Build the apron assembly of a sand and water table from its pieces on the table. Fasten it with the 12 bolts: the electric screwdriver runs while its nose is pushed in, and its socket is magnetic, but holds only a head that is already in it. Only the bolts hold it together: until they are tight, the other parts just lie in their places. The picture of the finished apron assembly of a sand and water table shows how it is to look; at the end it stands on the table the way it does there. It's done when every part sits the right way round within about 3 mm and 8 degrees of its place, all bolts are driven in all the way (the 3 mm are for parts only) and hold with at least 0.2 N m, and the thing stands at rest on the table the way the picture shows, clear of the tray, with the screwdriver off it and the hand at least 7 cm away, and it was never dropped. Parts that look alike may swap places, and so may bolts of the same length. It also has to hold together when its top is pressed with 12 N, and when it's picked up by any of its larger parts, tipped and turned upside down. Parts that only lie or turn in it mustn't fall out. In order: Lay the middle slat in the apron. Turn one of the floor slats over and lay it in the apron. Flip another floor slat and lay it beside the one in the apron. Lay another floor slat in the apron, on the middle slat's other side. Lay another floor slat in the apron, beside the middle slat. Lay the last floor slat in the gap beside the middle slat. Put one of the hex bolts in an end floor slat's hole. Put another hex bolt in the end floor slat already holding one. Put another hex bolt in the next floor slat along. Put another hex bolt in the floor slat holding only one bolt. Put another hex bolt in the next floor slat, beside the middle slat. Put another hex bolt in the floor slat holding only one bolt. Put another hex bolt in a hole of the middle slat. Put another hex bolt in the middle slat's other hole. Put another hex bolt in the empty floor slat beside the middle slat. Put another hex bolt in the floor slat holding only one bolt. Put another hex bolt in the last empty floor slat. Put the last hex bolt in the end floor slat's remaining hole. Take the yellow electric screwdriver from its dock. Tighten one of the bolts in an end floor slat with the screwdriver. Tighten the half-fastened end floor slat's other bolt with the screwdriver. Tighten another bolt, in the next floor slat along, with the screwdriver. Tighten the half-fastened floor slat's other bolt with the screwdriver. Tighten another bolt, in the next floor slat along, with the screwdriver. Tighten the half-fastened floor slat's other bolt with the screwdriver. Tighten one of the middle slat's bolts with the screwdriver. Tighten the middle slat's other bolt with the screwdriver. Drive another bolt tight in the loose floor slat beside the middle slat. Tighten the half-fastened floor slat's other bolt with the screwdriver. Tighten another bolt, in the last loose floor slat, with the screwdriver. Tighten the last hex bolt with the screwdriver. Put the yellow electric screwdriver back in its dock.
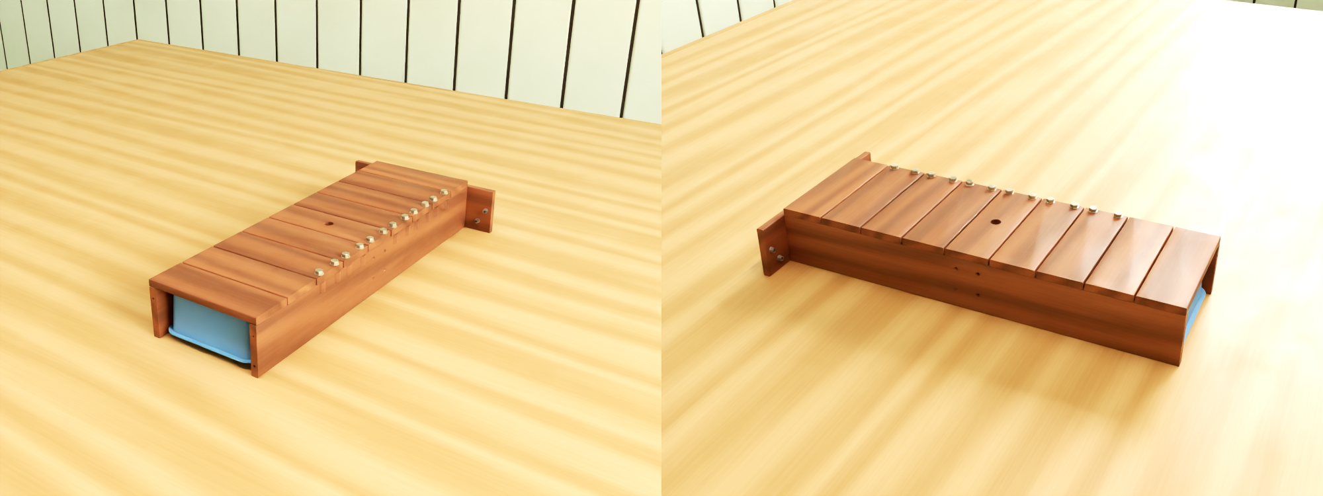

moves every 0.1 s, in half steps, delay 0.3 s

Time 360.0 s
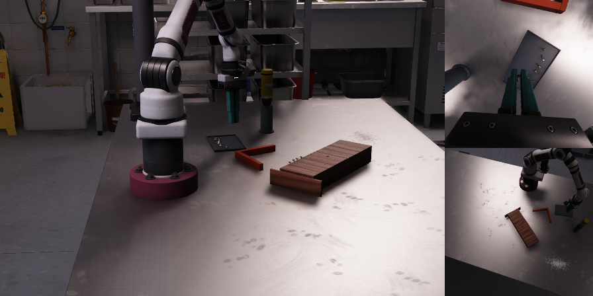C518 R511639750504599488416497446006

R547474421452516485500
R549480418454516485500
R550486414454516485500
R548492415454514485500
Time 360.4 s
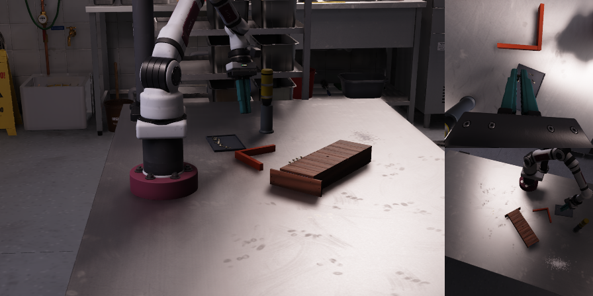C518 R520629736510591460410491458006

R548496415454516485500
R548498415454516485500
R548500417454514485500
R548504417454514485500
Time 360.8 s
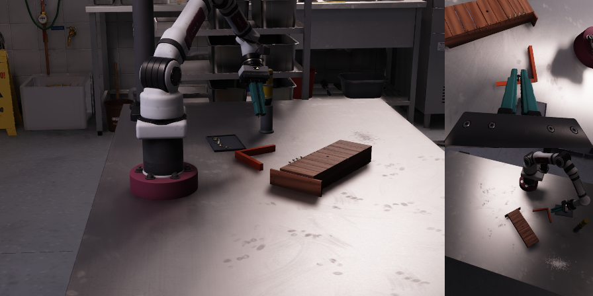C518 R530626719512573433405489471006

R548506415454514487500
R547508413456514487500
R547512413456514485500
R546520415463512487500
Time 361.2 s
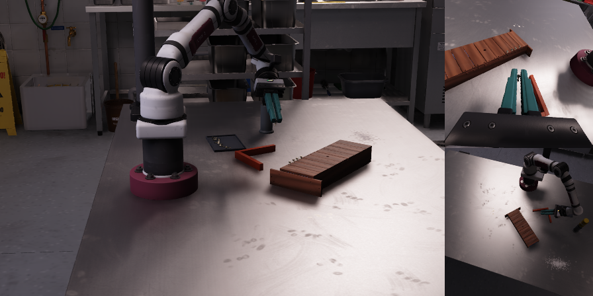C518 R539626703509548413401492485006

R545528419469510490500
R536534437480504494500
R524542458489502496500
R514540479
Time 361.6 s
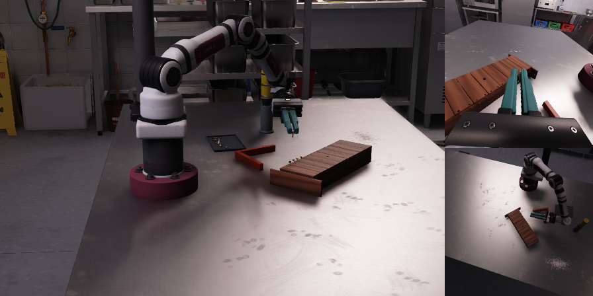C518 R549629686503522403400498497006

R509530492
R504518499
hold
hold
